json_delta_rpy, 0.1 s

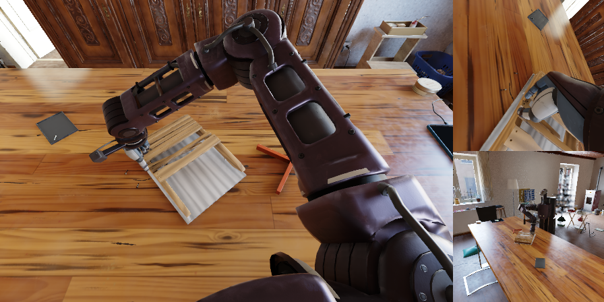R 483 58 91, -27 -10 -96, 91 32 -28, 12, tips 13 22 105, 13 56 105, 5 36 62, -8 34 55, -18 33 50. Base. Head -24 53. Camera 119 -31 547, 55 -24 -80, -41 -91 0

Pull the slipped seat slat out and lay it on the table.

{"arm": {"position": {"x": -0.8, "y": -0.1, "z": -0.6}}}
